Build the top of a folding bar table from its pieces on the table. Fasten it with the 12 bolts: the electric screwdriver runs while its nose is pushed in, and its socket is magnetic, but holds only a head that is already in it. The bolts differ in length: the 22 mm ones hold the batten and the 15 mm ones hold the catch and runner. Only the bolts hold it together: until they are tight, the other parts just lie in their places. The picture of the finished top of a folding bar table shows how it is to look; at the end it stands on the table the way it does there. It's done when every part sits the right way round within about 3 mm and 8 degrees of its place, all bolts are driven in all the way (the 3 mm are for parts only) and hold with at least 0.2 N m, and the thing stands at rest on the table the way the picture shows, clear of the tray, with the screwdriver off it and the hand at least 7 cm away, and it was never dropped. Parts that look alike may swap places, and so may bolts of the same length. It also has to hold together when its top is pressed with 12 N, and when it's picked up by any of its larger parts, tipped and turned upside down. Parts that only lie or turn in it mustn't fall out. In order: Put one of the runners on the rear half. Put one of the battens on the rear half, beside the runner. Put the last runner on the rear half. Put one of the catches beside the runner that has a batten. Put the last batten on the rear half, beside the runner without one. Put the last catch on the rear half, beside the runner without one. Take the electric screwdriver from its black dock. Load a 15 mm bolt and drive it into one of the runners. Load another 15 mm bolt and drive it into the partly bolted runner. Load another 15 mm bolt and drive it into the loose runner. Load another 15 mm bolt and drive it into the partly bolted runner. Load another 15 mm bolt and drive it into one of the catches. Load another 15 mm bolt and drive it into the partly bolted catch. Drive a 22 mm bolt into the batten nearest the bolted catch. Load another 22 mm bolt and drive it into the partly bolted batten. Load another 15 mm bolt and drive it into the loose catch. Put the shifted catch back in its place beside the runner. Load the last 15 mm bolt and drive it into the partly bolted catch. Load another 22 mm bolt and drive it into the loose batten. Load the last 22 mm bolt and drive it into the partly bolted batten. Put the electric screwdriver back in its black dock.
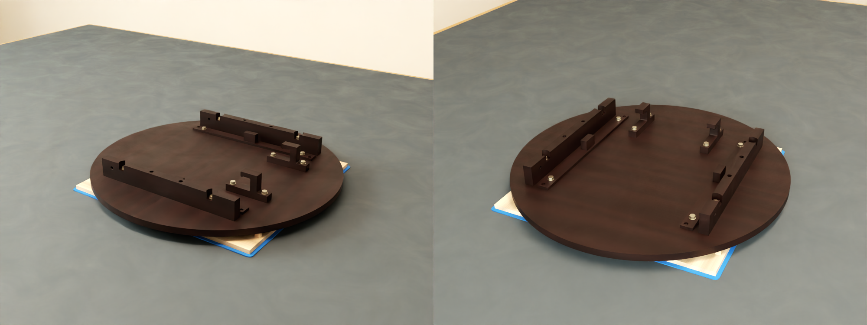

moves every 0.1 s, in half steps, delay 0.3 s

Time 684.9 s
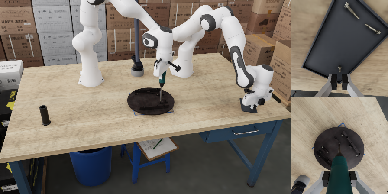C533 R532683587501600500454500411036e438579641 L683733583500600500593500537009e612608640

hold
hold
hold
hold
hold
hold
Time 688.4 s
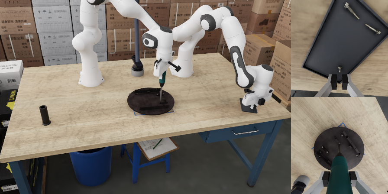C533 R532683587501600500454500411036e438579641 L683733583500600500593500537009e612608640

hold
hold
hold
hold
hold
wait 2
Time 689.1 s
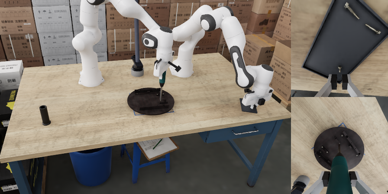C533 R532683587501600500454500411036e438579641 L683733583500600500593500537009e612608640

hold
hold
hold
hold
hold
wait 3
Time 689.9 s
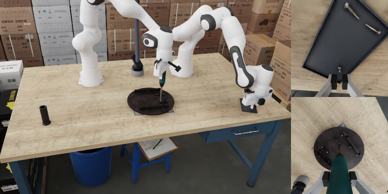C533 R532683587501600500454500411036e438579641 L683733583500600500593500537009e612608640

hold
hold
hold
hold
hold
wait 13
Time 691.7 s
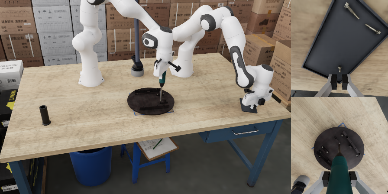C533 R532683587501600500454500411036e438579641 L683733583500600500593500537009e612608640

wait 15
L500504500
R501502499 L500510500
R501506499 L500514500
R499506499 L500514500
R499504499 L500510500
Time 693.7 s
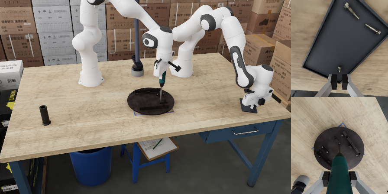C533 R532683587501600500454500411036e438579641 L683733583500600500593500537009e612608640

R500502500 L500508500
hold
R501500501 L500504500
R500500500
hold
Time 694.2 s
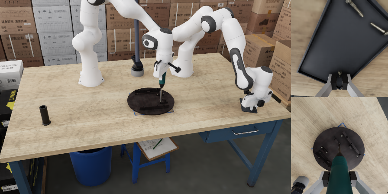C533 R532685587501600500454500411036e439579640 L683736583500600500593500537009e613610639

R500500500
R500502500
R501502501
hold
hold
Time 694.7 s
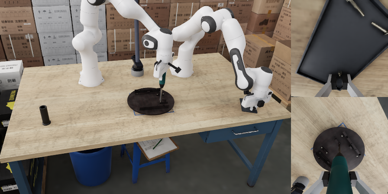C533 R532685587501600500454500411036e439580640 L683736583500600500593500537009e613610639

R500498500
hold
hold
hold
hold
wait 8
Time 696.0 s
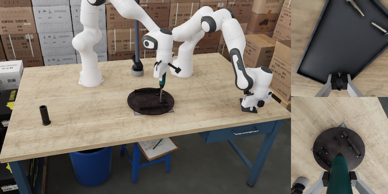C533 R532686587501600500454500411036e440580640 L683736583500600500593500537009e613610639

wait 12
R500500500
R500504500 L501498501
hold
R499504499
R499502499
hold
R500500500
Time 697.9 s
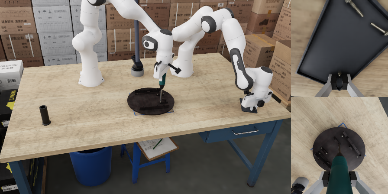C533 R532687587501600499454500411036e440580640 L683736583500600500593500537009e613610639

R500502500
hold
R499502501
hold
hold
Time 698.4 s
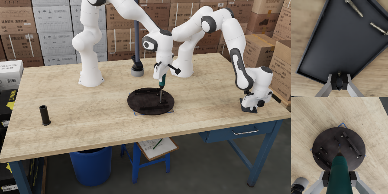C533 R532688587502600500454500411036e440580640 L683736583500600500593500537009e613610639

hold
hold
hold
hold
hold
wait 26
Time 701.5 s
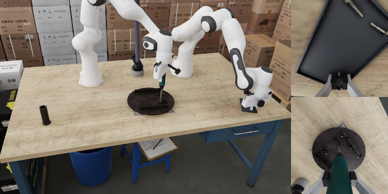C533 R532688587502600499454500411036e440580640 L683736583500600500593500537009e613610639

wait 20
L500500500500500500491
R497502500
R497504500
hold
R500506500
R499506501
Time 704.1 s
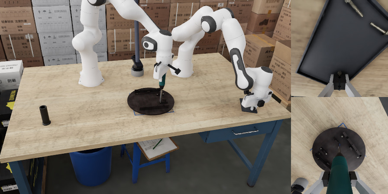C533 R532688587502600499454500411036e440580640 L683736583500600500593500537002e613610639

R499508501
hold
hold
hold
R500506500
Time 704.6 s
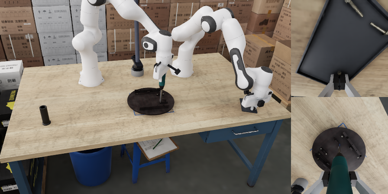C533 R531688587502600499454500411036e440580640 L683736583500600500593500537002e613610639

hold
hold
R497506500500500500500
hold
R500506500
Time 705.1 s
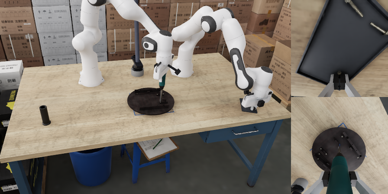C533 R532688587502600499454500411036e441580640 L683736583500600500593500537002e613610639

hold
R500506503
hold
R499506501
R500508500
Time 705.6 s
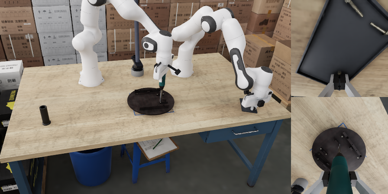C533 R532688587502600499454500411036e441580640 L683736583500600500593500537002e613610639

hold
R500506500
hold
hold
hold
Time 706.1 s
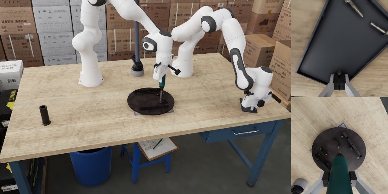C533 R532689587502600499454500411036e441580640 L683736583500600500593500537002e613610639

hold
R499508501
hold
hold
R499506501
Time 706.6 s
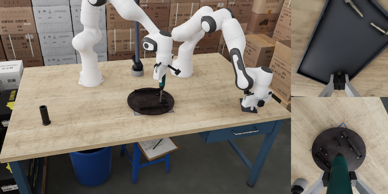C533 R532689587502600499454500411036e441580640 L683736583500600500593500537002e613610639

hold
hold
R499508501
hold
hold
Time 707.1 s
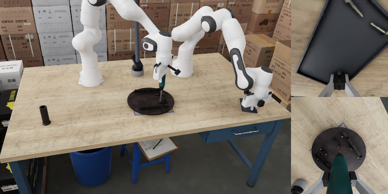C533 R531689587502600499454500411036e441580640 L683736583500600500593500537002e613610639

hold
hold
hold
hold
R499506499
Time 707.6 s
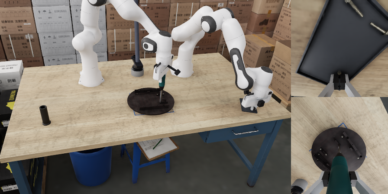C533 R531689587502600499454500411036e441580640 L683736583500600500593500537002e613610639

hold
hold
R500508500
hold
hold
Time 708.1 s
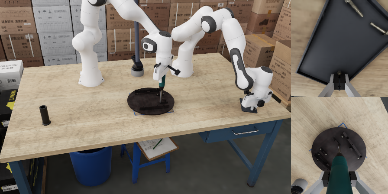C533 R531689587502600499454501411036e441580640 L683736583500600500593500537002e613610639

R497508500
hold
hold
hold
hold
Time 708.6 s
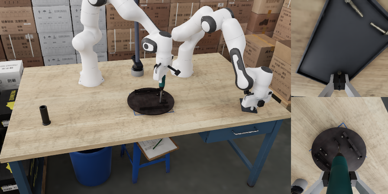C533 R531690587502600499454500411036e441580639 L683736583500600500593500537002e613610639

hold
hold
hold
hold
hold
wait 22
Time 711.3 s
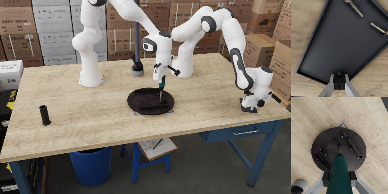C533 R531690587503600499454501411036e441580639 L683736583500600500593500537002e613610639

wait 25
R499494501 L500488500
R500478500 L497470500500498503500
R504454502 L487452501495490513500
R513428502 L472444505492480524500
R532414505499498501500 L442444508492470535500
R552420512500498503500 L409450508491464544500
R570426516500498503500 L391462512494462549500
R577432515 L388470515496462551500
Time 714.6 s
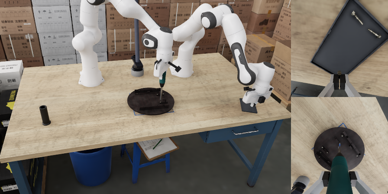C533 R532682588502600499454500411036e438579641 L680728584492600497590509543002e613604644

R579432517500498500500 L386478513500462552500
R580432518 L386484510504464551500
R582430517 L386486510507466551500
R582432514500502500500 L388486512508468550500
R573442508500502497500 L388484512511470550500
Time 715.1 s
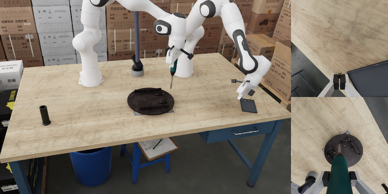C533 R549663591500600499456499410036e444581641 L654718587456588482559543569002e611593654

R559460505500502497500 L385482509514472550500
R538488500500502497500 L388480506517474550500
R520512501 L391482506518476549500
R506520497 L392484508520478547500
R500512497 L391482506523480547500
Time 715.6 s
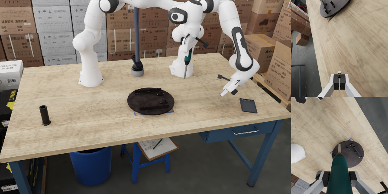C533 R567648594500600499455500411036e456590638 L628715589431567473519553583002e609589659

R500504497 L392478505524482546500
L392476508524484543500
L394476509524488540500e476496495
L396478509524490540500
L416482507520492533500
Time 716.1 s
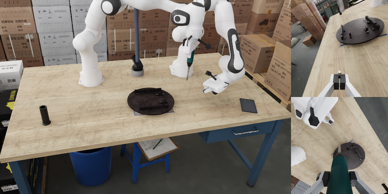C533 R571651594501600499454500411036e458591637 L597710591414537465477533592002e606587660

R500498500 L440486504516494523500
L466490502511498515500
L482494501507498510500
L493498501504498507500
hold
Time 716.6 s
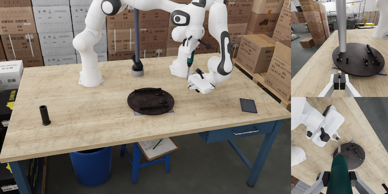C533 R571651594501600499454500411036e458591637 L574704593409517462463505593002e601586659

hold
hold
hold
hold
hold
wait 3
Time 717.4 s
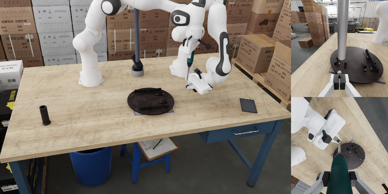C533 R571651594501600499454500411036e458591637 L571704593409514462462500592002e601587658

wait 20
R500500500
R500514497
R503528494
R502532496
R501524499
R500514500
R500512500
R501506499500502500500
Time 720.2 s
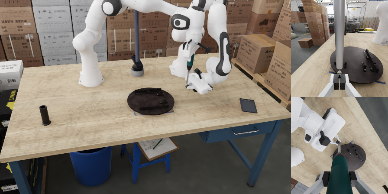C533 R571656593501600499454500411036e459592637 L571704593409514462462500592002e601587658

R501502499500506500500
R500500500500512500500
R500502503500520500500
R501502504500530500500 L500498500
R503500503500540500500
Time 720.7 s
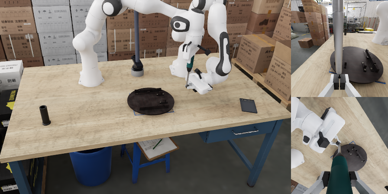C533 R571659593501600499452500412036e460593637 L571704593409514462462500592002e601587658

R500500500500546500500
R499502499500548500500e502500511
R499502499500550500500
R499502499500552500500
R500502500500552500500
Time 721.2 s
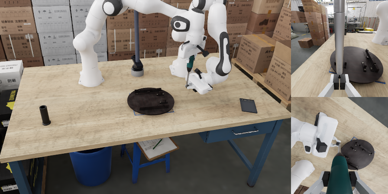C533 R572659593501600499425500433036e460593638 L571704593409514462462500592002e601587658

R500500500499550499500
R500500500499550499500
R500500500500550500500
R500502500500552500500
R500502500500552500500
